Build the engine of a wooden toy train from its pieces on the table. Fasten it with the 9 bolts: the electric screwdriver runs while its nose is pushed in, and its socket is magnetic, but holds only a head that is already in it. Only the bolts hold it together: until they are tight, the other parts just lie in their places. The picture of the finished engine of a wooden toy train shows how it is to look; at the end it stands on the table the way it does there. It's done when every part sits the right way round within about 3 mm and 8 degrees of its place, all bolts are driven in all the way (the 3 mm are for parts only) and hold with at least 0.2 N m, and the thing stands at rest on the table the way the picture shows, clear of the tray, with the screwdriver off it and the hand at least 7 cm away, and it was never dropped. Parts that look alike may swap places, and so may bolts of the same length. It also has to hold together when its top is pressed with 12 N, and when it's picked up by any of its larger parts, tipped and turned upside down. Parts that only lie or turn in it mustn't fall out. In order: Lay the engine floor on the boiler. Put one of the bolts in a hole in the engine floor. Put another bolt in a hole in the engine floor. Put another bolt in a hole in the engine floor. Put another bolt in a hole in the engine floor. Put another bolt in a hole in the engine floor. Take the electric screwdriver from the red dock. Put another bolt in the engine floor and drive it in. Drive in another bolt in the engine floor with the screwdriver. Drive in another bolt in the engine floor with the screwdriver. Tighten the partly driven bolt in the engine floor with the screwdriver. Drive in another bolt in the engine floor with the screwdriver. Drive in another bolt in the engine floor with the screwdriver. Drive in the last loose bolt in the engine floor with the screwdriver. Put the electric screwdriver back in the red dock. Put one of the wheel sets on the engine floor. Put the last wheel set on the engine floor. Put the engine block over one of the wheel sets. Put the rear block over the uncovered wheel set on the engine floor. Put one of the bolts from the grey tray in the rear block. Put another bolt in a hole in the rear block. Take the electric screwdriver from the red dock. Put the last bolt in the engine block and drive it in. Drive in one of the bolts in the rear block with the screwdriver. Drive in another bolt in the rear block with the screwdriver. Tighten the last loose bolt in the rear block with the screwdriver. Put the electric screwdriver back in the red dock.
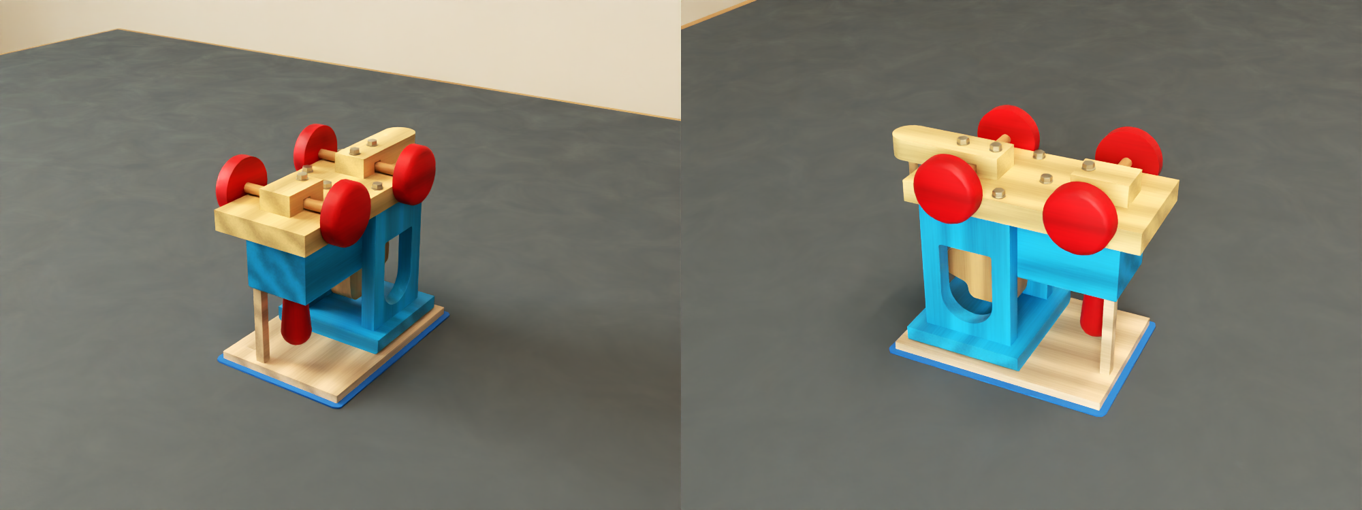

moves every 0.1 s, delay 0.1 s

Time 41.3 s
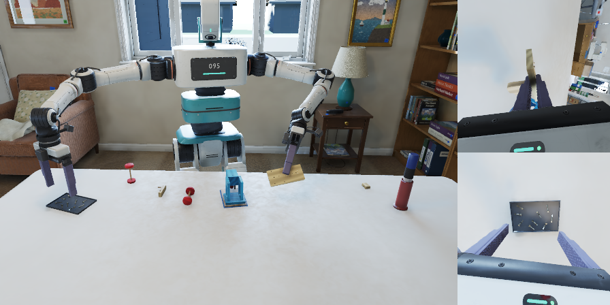C525 R348645490500600500587500451120e352563563 L546636506464557426486418444012e607571617

L477493524475528483500
L478494524474526483500
L481496521475522485500e501512516
Re500497500 L484500518478517487500e500511511
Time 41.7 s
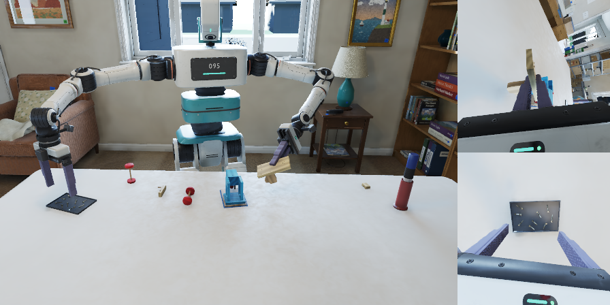C525 R348645490500600500587500451120e352563563 L536634517446540426449414490012e608574624

L490507512484511491500
L494514507491506495500
L497517503496503498500
L499516501
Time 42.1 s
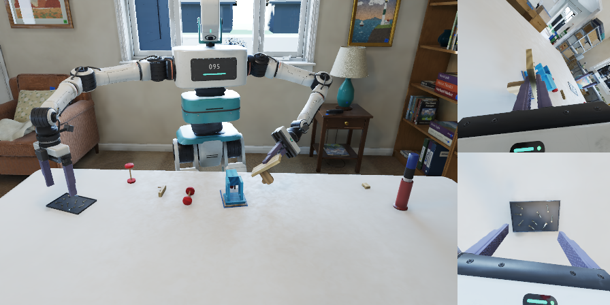C525 R348645490500600500587500450120e352562563 L532638521439532427440421516012e607579626

L500513500
L500509500
L500505500
L500503500
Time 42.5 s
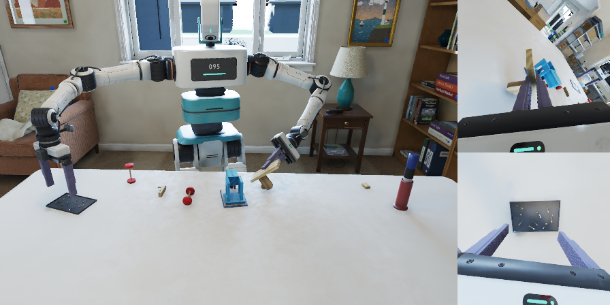C525 R348645490500600500587500451120e352562562 L532642521439532427440422516012e606582625

L500502500
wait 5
L500500500
L500500500500500500514
hold
hold
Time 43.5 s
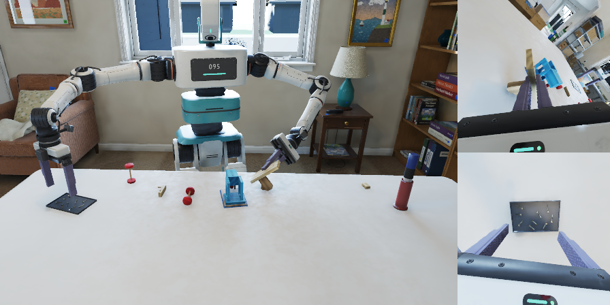C525 R348645490500600500587500451120e352562562 L532643521439531427440422516012e606582625

hold
hold
hold
hold
